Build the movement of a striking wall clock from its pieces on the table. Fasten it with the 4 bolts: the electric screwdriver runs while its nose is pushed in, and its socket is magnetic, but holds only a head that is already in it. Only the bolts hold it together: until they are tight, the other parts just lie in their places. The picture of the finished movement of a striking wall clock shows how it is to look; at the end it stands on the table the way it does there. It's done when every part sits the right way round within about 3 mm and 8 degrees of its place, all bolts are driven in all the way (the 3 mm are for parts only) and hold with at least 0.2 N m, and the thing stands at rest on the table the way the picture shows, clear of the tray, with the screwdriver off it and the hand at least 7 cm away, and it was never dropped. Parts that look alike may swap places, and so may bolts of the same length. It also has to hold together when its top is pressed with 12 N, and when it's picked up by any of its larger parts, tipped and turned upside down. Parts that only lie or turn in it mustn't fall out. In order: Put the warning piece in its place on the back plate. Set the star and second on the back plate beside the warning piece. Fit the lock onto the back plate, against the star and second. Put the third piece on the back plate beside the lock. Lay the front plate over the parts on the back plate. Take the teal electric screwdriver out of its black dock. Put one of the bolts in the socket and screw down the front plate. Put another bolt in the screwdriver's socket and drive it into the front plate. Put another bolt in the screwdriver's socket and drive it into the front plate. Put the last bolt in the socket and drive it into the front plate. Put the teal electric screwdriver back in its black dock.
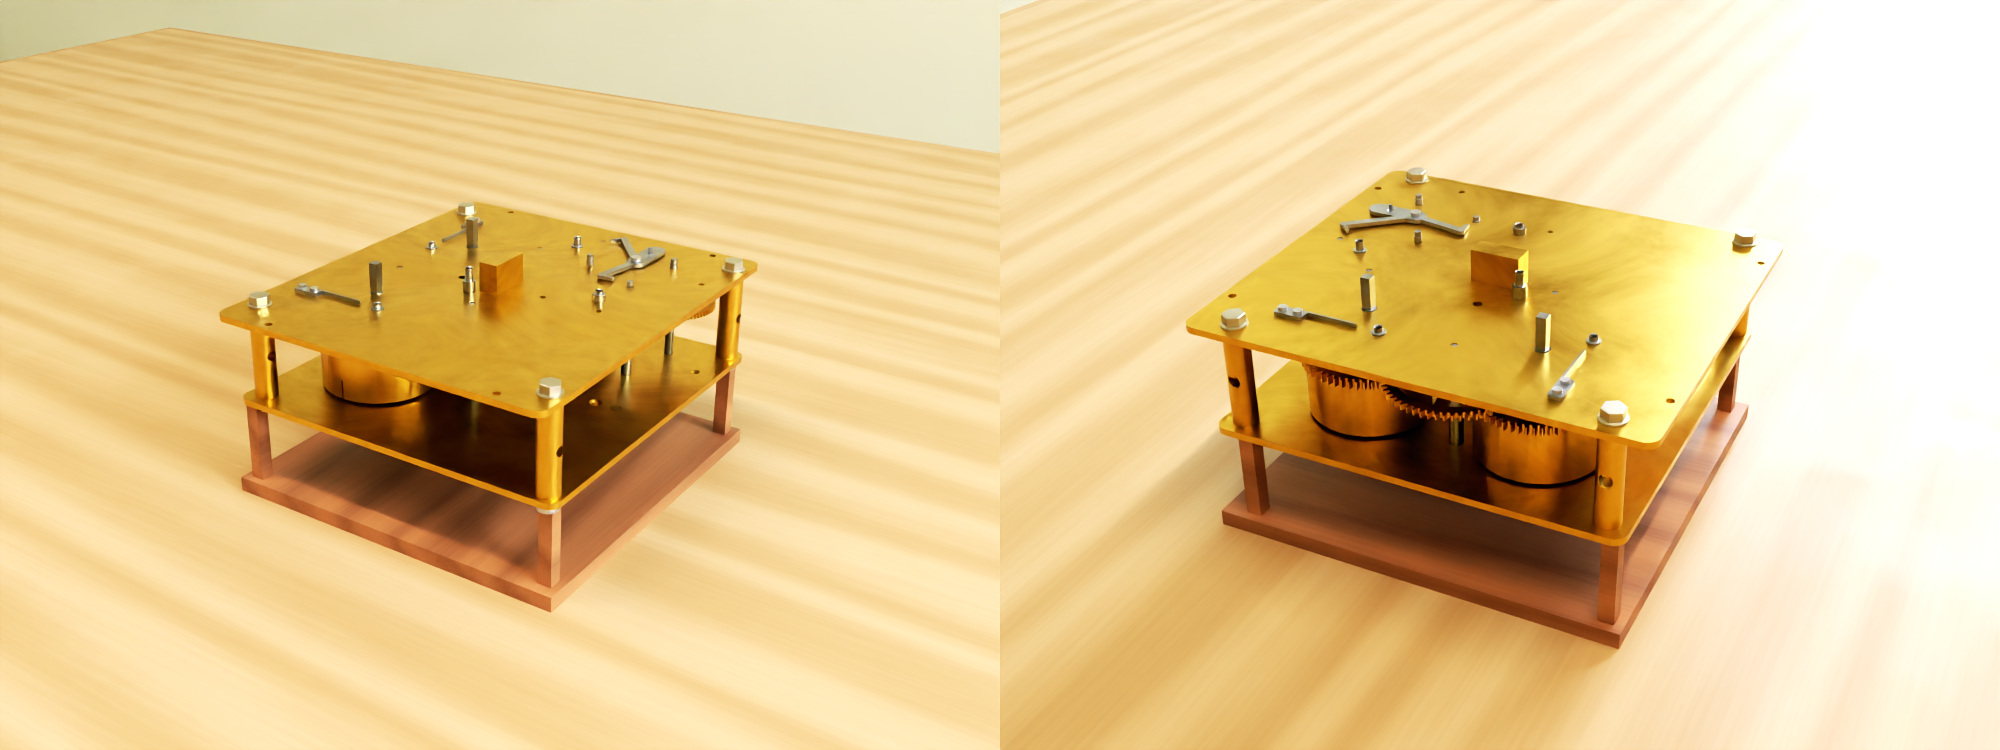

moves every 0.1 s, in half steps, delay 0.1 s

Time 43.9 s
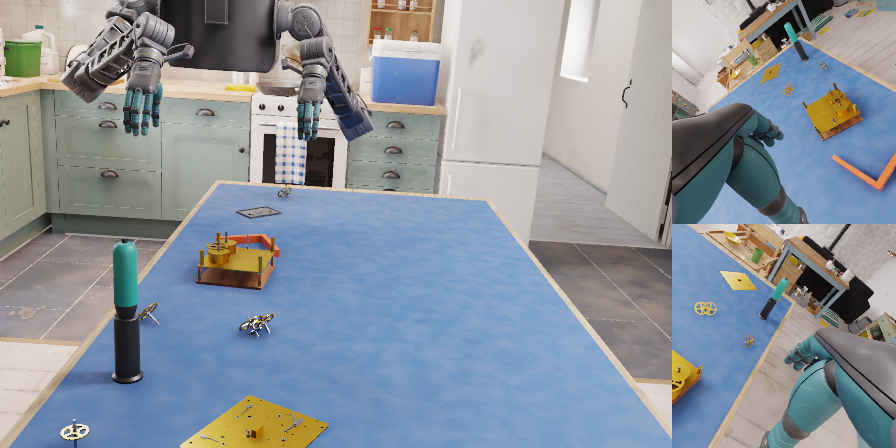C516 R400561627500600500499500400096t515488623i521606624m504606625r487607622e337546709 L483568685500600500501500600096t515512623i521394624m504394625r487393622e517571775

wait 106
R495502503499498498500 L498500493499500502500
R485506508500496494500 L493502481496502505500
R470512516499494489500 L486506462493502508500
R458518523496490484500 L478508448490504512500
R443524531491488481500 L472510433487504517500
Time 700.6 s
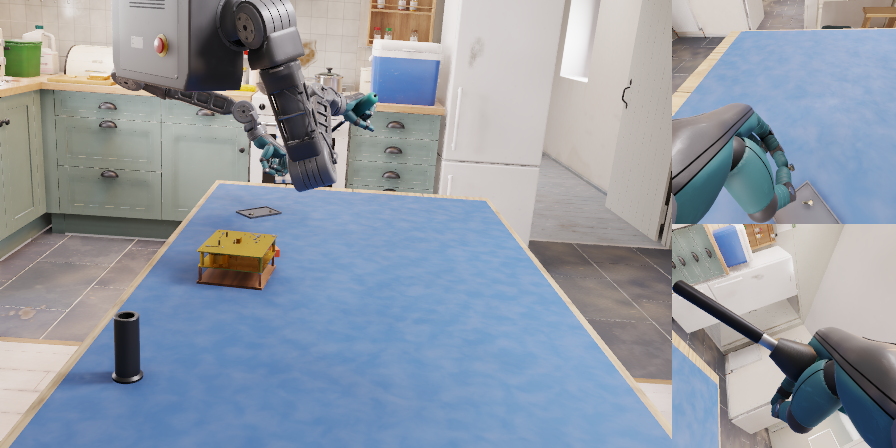C516 R528571745575562522521446581000t514533623i519539621m506542577r490538574e489578626 L463614759502586449412478459000t518462606i520448608m507456563r490457556e353544770

R483562493509492497500 L540480518467486507500
R486558492509492498500 L541486516465488504500
R490554491506492500500 L541492516466488502500
R491542495504494499500 L539498516466490500500
R491530502502496499500 L539504516465492498500
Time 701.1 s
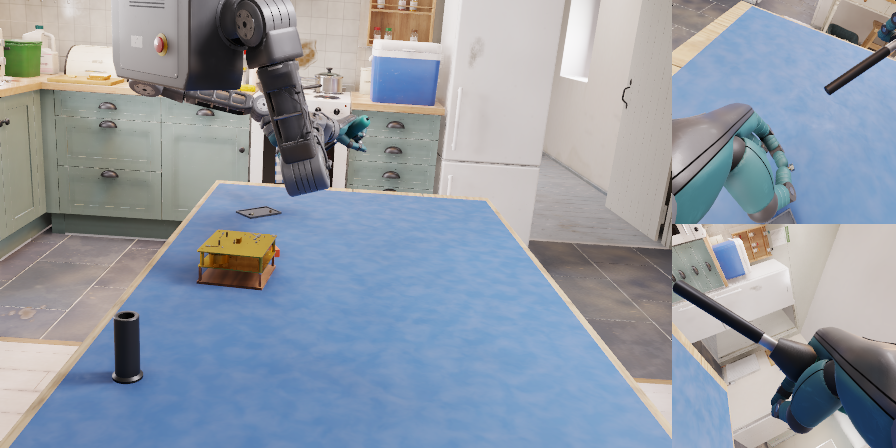C516 R524586743575559531515440578000t514533623i519538621m506542577r490538574e487579618 L474609763506566425418461458000t518462606i520448608m507456563r490457556e365549770

R489522507 L537510515468492497500
R488514513 L532514512472494496500
R487512515 L522512509480496496500
R487510515 L515510506488496498500
R488512513 L508506507494498498500
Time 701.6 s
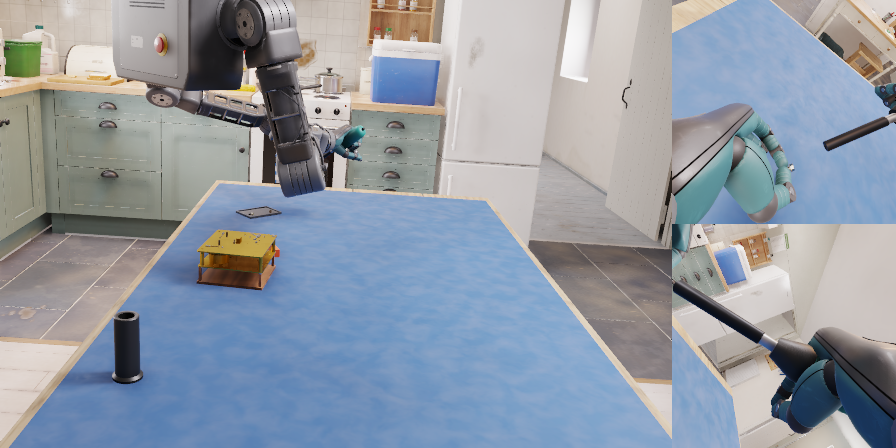C516 R521591746575558533513439578000t514533623i519538621m506542577r490538574e485580619 L481611765512546412419454465000t518462606i520448608m507456563r490457556e375554767

R486512512
R486512512 L500500500500500500500
R488508513
R493506510
R496504507
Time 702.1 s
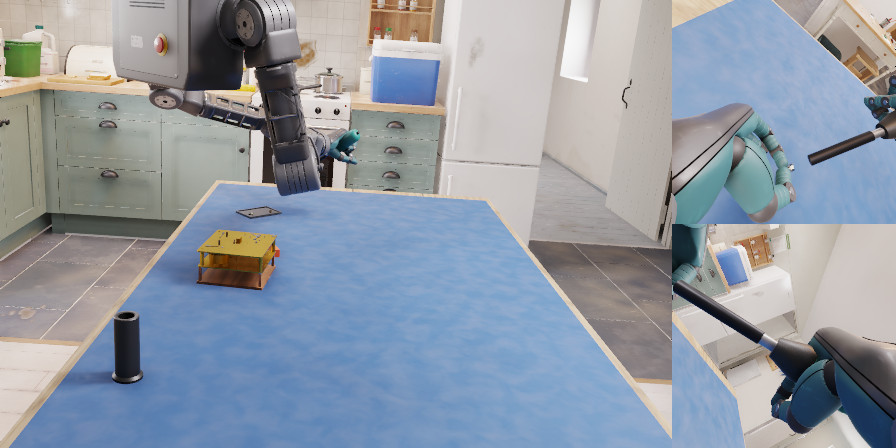C516 R518594749575558532513439578000t514533623i519538621m506542577r490538574e482580623 L483611766513544411419453466000t518462606i520448608m507456563r490457556e377555766

R497502503
hold
hold
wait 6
Lt501497499
hold
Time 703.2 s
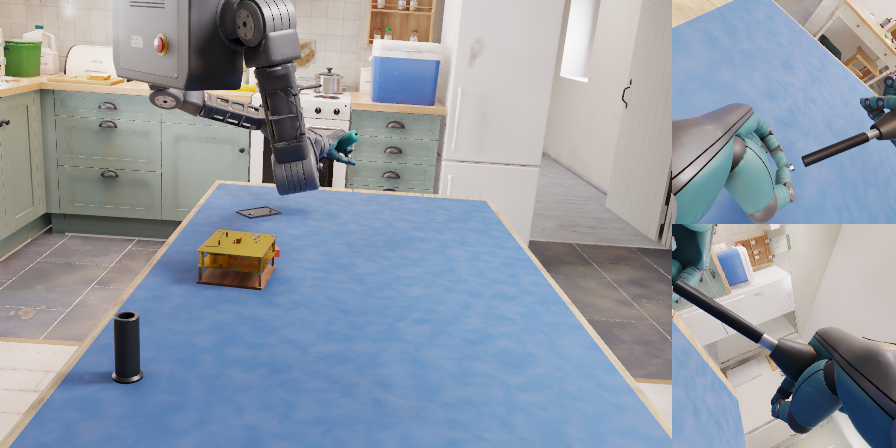C516 R517595750575558533513439578000t514533623i519538621m506542577r490538574e482580624 L482611766513544411419453466000t518462606i520448608m507456563r490457556e377555766

hold
Lt501496498
hold
hold
hold
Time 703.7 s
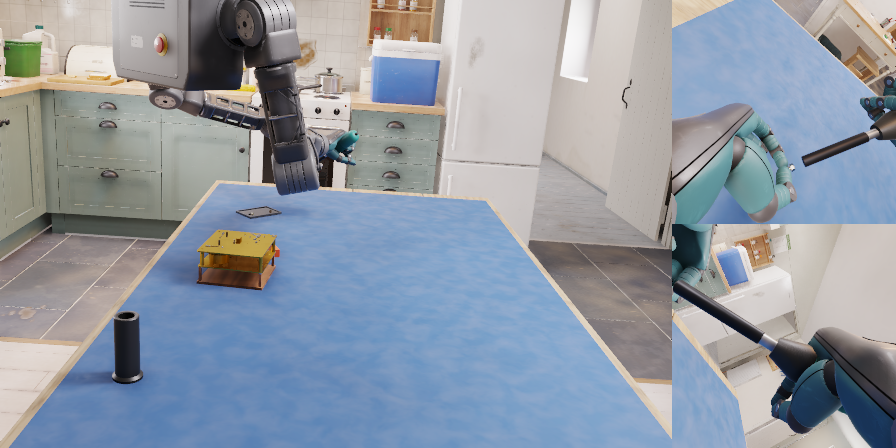C516 R517595750575558533513439578000t514533623i519538621m506542577r490538574e482580624 L482611766513544411419453466000t518462606i520448608m507456563r490457556e377555766

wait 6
Ri505477484
hold
hold
Ri506475482
hold
hold
hold
Ri506476483
hold
L502498501498500499500
L502496499496498499500
L504494499496498499500
L504492499494498498500
L507490498
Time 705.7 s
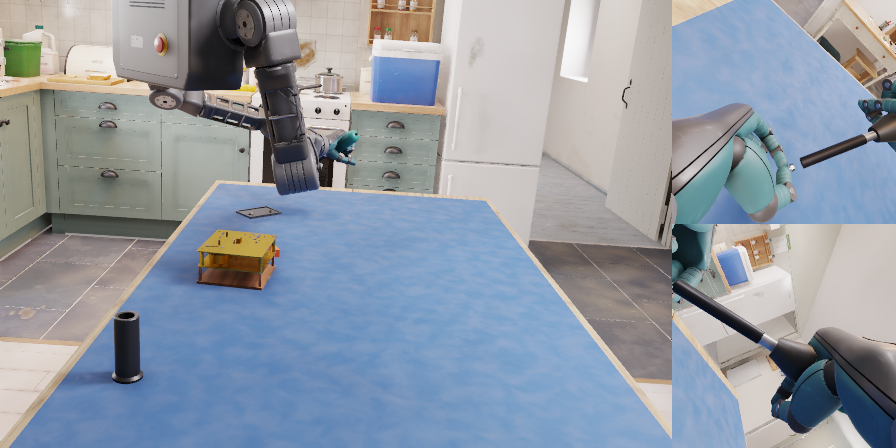C516 R517595750575558533513439578000t514533623i519539621m506542577r490538574e482580624 L483611766514542410419453466000t518462606i520448608m507456563r490457556e377555766

L505494497498498499500
L505496497
L502498499
L502498499
L502498499
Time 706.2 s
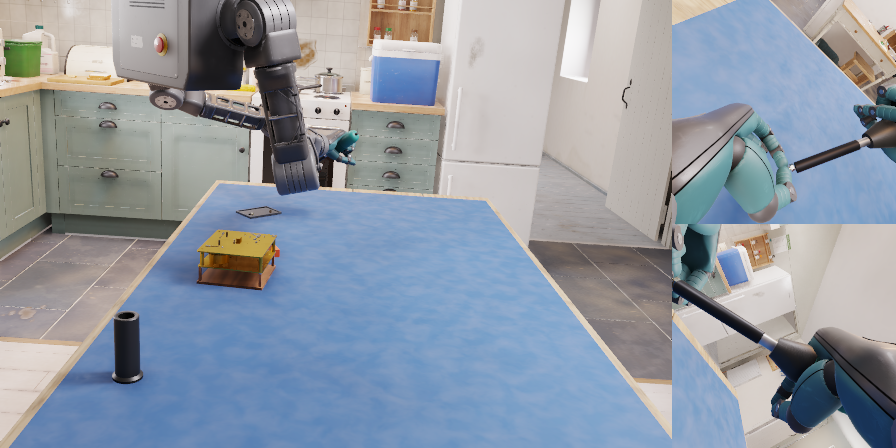C516 R517595750575558533513439578000t514533623i519539621m506542577r490538574e482580624 L484609765515540410419453466000t518462606i520448608m507456563r490457556e377555766

hold
hold
hold
Lt500496498
hold
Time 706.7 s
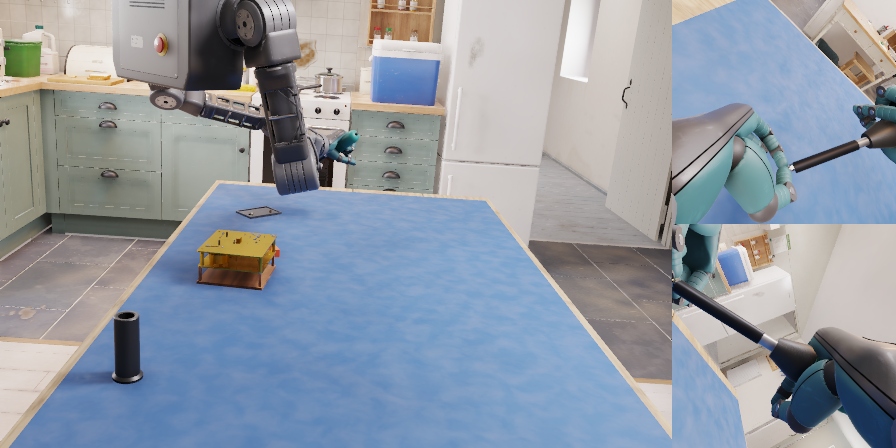C516 R517595750575558533513439578000t514533623i519539621m506542577r490538574e482580624 L484609765515540410419453466000t518462606i520448608m507456563r490457556e377555766

hold
hold
hold
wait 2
L502500499
hold
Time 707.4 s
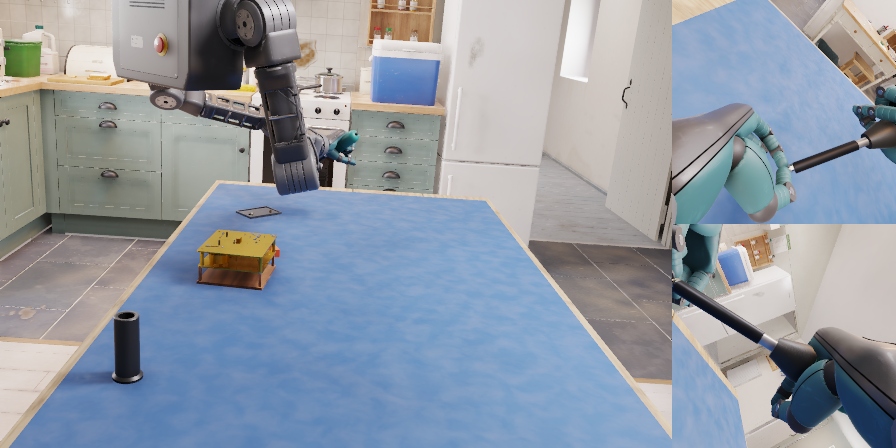C516 R517595750575558533513439578000t514533623i519539621m506542577r490538574e482580624 L484609765515540410419453466000t518462606i520448608m507456563r490457556e377555766

hold
L500500500
L499498498
L497498497
hold
L500500500
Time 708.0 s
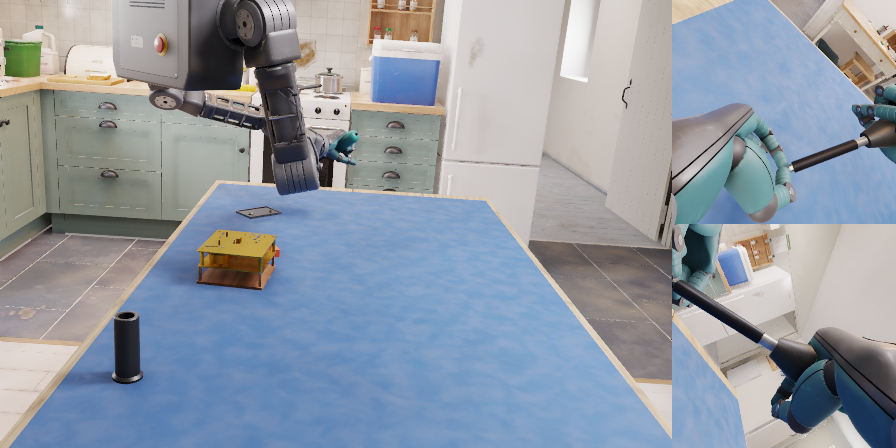C516 R517595750575558533513439578000t514533623i519538621m506542577r490538574e482580624 L484609764515540410419453466000t518462606i520448608m507456563r490457556e377555766

L504502501
Lt501496498
hold
L498500499
hold
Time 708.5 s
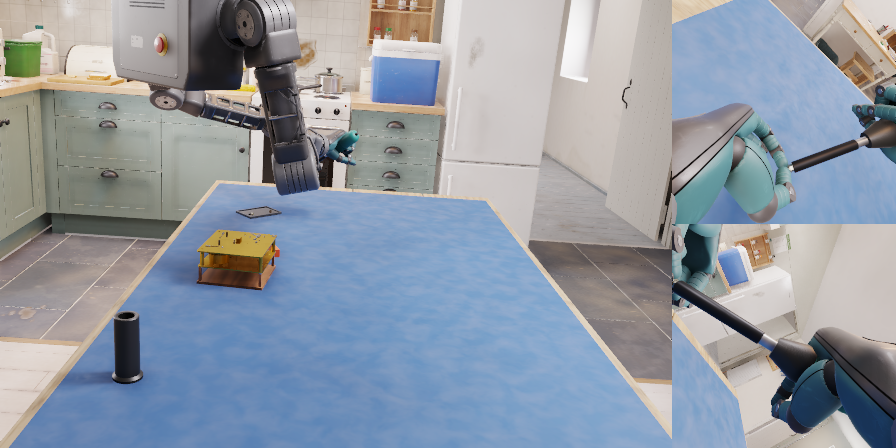C516 R517595750575558533513439578000t514533623i519538621m506542577r490538574e482580624 L484609764515540410419453466000t518462606i520448608m507456563r490457556e377555765

L499500498
hold
hold
L502500501
L501498502506494493500
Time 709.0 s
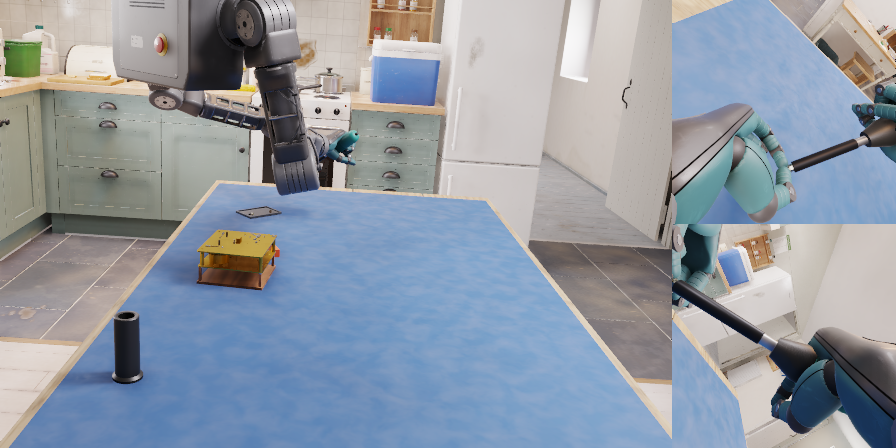C516 R517595750575558533513439578000t514533623i519538621m506542577r490538574e482580624 L484609764515540410419453466000t518462606i520448608m507456563r490457556e376555765

L499498502513486485500
L498500499518480480500
L498500499521480479500e446504492
L500498500521478477500
L498498499521478477500
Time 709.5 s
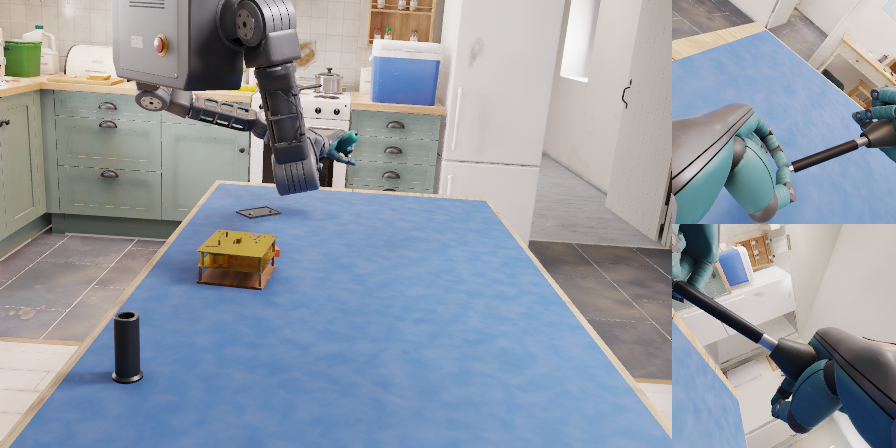C516 R517595750575558533513439578000t514533623i519538621m506542577r490538574e482580624 L485609765533549419419471449000t518462606i520448608m507456563r490457556e367556764

L498498499521478477500
L498500499521478477500
L500500500521478477500
L499500498521480479500
L499500498521480479500
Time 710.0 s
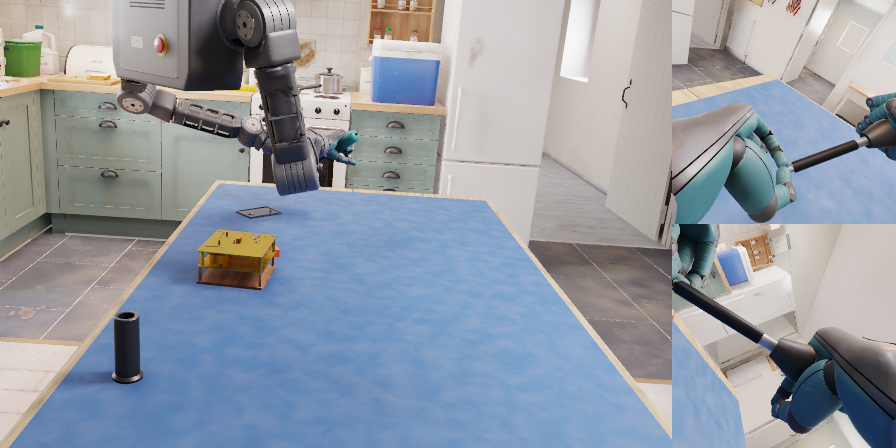C516 R517595750575558533513439578000t514533623i519538621m506542577r490538574e482580624 L485609765558554439428499431000t518462606i520448608m507456563r490457556e356558759

L499500498521478477500e479522465
L499500498519478477500
L499500498519478477500
L500498500521478479500e494538444
L501500498521478479500e497536447
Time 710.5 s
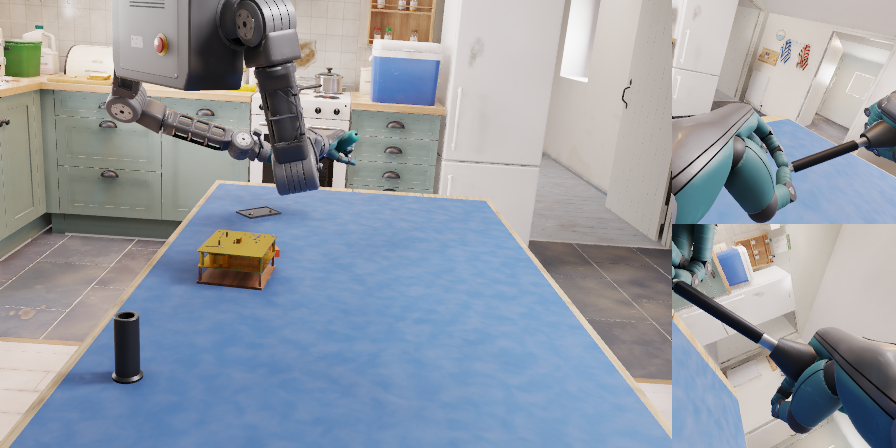C516 R517595750575558533513439578000t514533623i519538621m506542577r490538574e482580624 L486609766578549462445526421000t518462606i520448608m507456563r490457556e351564751

L501500496521478477500i500503498
L500500500521480477500
L500500500521480479500
L501502498521478479500
L501502496515484484500
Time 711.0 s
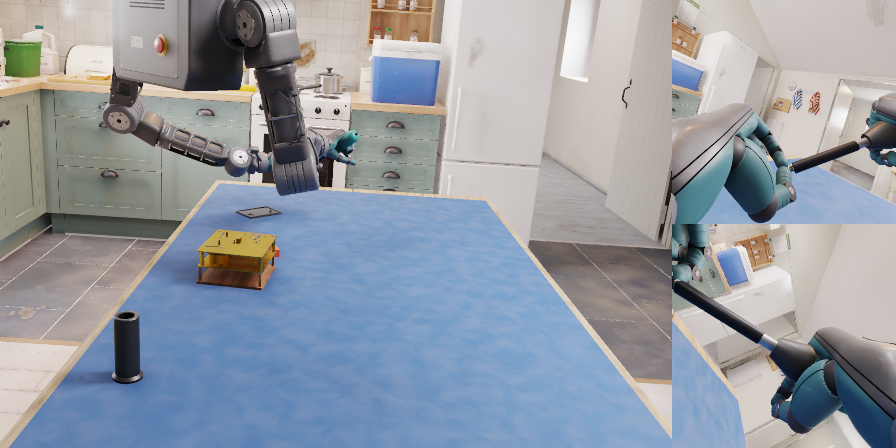C516 R517595750575558533513439578000t514533623i519538621m506542577r490538574e482581624 L486608767593536490471552420000t518462606i519448608m507456563r490457556e353572739

L501500498507492492500
hold
hold
hold
hold
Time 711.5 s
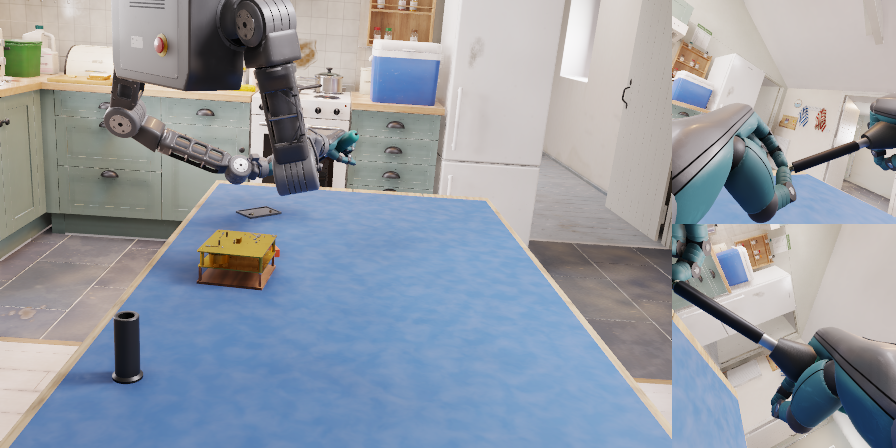C516 R517595750575558533513439578000t514533623i519538621m506542577r490538574e482581624 L486608767594533494476556421000t518462606i519448608m507456563r490457556e354573738

hold
L502498499t501497498m500500501
L503498497r500500501
Li501502499
L502500501i500502499m500500501
L499502504r500501501
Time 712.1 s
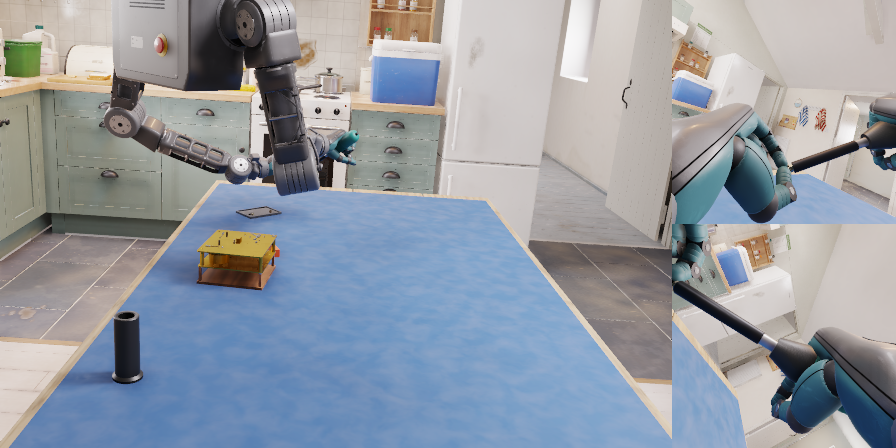C516 R517595750575558533513439578000t514533623i519538621m506542577r490538574e482581624 L486608766594533494476556421000t518462606i519448607m507456564r490457557e354573738

Ri505477484 L496504505m500500501
L494508507
L494508507
Ri506476482 L494508507t500497499
Ri506475482 L493506508m500500501r500500501
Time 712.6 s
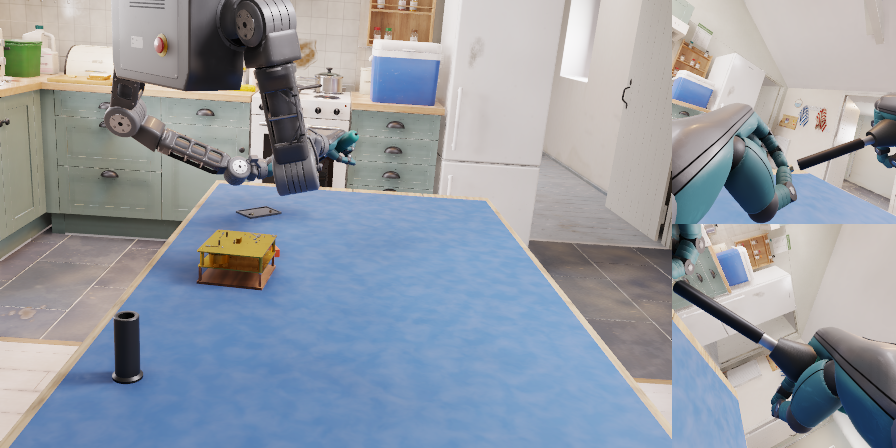C516 R517595750575558533513439578000t514533623i519539621m506542577r490538574e482581624 L485610768594533494476556421000t518462606i519448608m507456565r490458558e354572738

L491508510
Ri505477484 L494506507
hold
Ri506476483 L502500501
Ri506475482
hold
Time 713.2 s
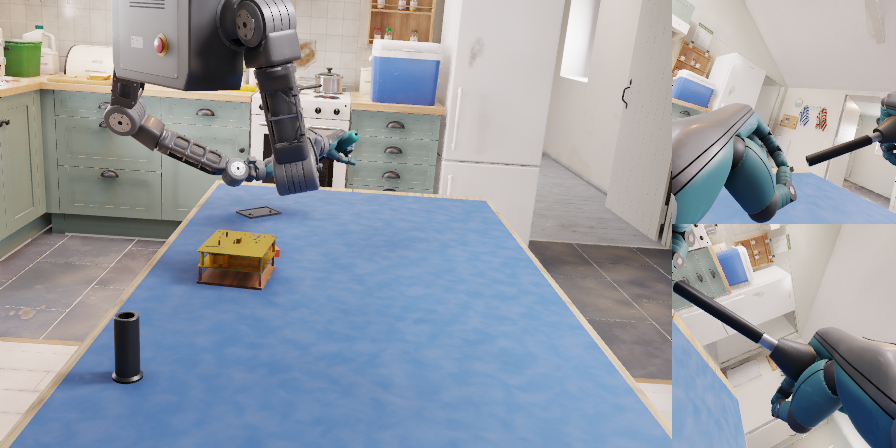C516 R517595750575558533513439578000t514533623i519539621m506542577r490538574e482581624 L484611769594533494475556421000t518462606i519448608m507456566r490458559e353572740

Ri506476482 Lt500497498
Ri506476483 Li501503498m500500499r500500499
Lt501496498i501504498
Lm500500498r500499498
Lt500496498
hold
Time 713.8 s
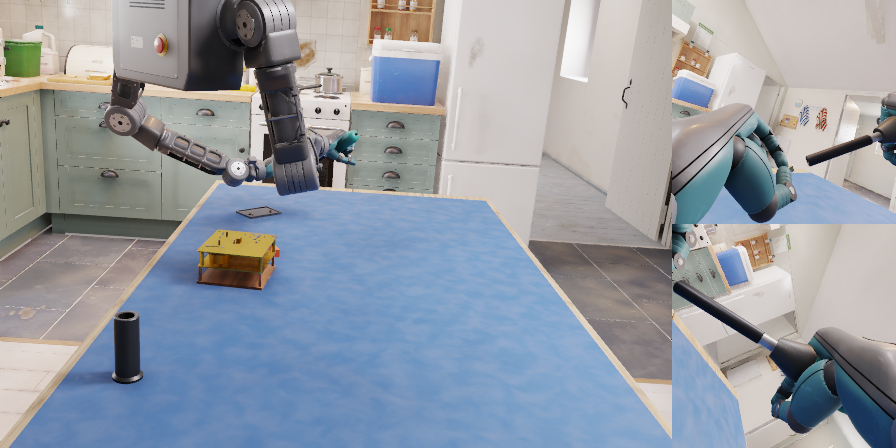C516 R517595750575558533513439578000t514533623i519539621m506542577r490538574e482581624 L484611769594533494476556421000t518462606i520448608m507456565r490458558e354572740

hold
hold
hold
hold
hold
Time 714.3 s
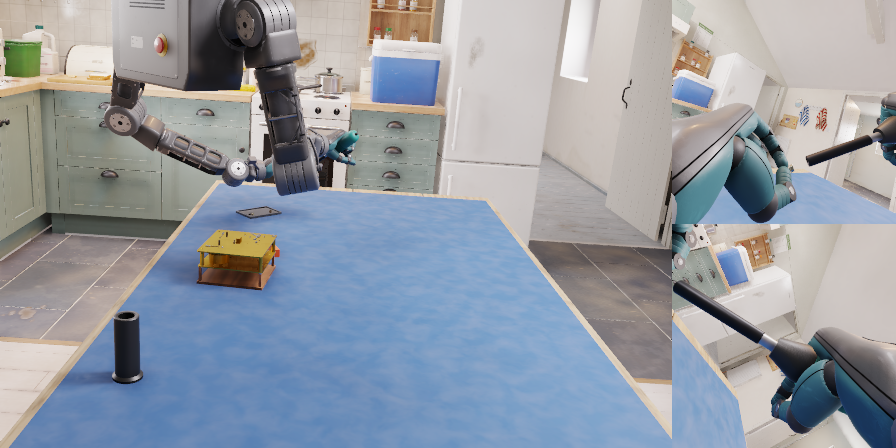C516 R517595750575558533513439578000t514533623i519539621m506542577r490538574e482581624 L484611769594533494476556421000t518462606i520448608m507456564r490457557e354572740

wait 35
R500496500 L505498497499502502500
R502492499 L511494493497506503500
R506488495500500500500e518494495 L520490487491512508500
R508482494500498500500 L530488484486516512500
R511476493 L540488478483518516500t501495497
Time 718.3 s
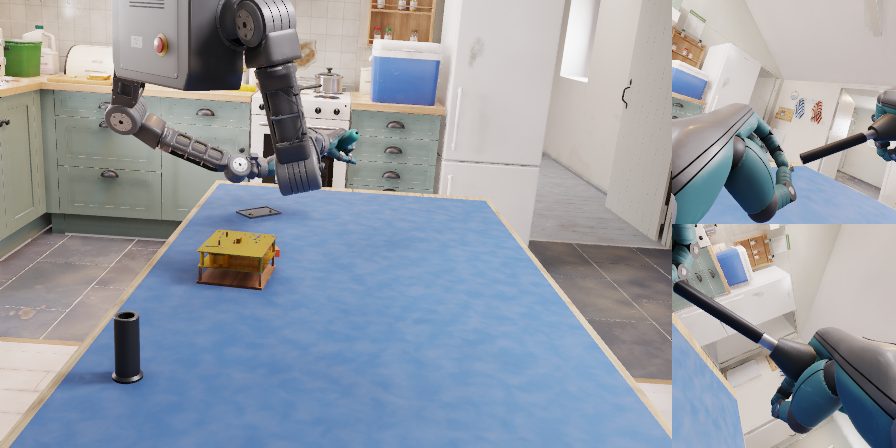C516 R518594749575557533513439578000t514533623i519538621m506542577r490538574e483580623 L486610767592536487469551420000t518462606i520448608m507456564r490457557e354571741

R511476491498498499500e520496489 L543492475482520518500
R510474488499498498500 L542494473482522520500
R512474489 L541496475481524521500
R512474489500498500500 L536502477482524524500
R514476489500496500500 L530508482484522525500
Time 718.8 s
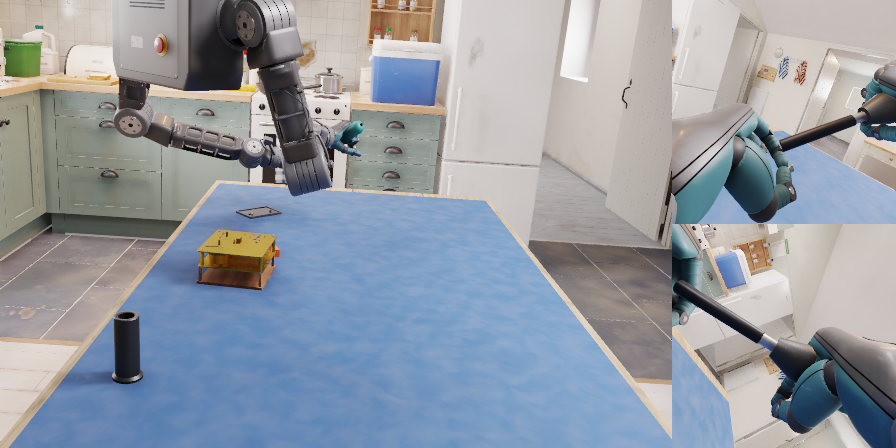C516 R521587747575556534511438578000t514533623i519538621m506542577r490538574e488579620 L497609759580547463446530422000t518462606i520448608m507456564r490457557e359573741

R516476488 L525516485486520525500
R514478489498498499500 L521518494490520528500
R511476491498498499500 L516522501495520530500
R514476488 L512528503499518531500
R514478488500498500500 L503532511505514531500
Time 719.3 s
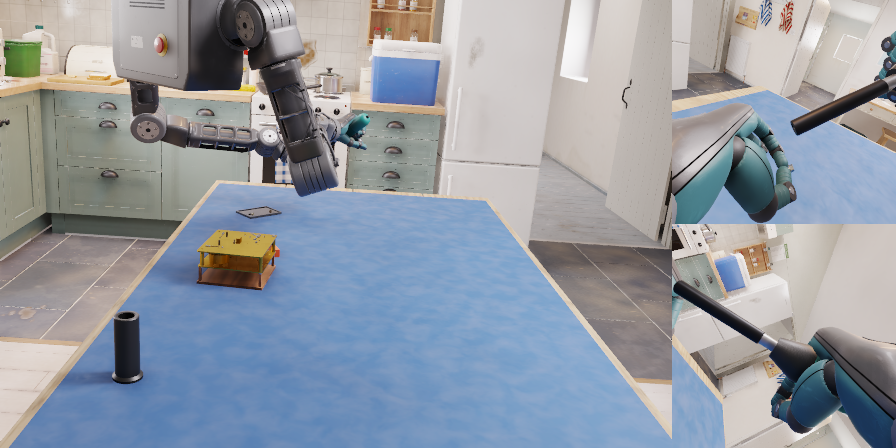C516 R524581744575555536508439579000t514533623i519538621m506542577r490538574e492578617 L502614756558560445427507432000t518462606i520449608m507456564r490457557e370575738

R514478488500496500500 L494536519510512530500
R514476488 L489538530516508530500
R514474488500498500500 L485540537521504529500
R514476488 L479538542524500526500
R514478488498500499500 L476538547526498524500
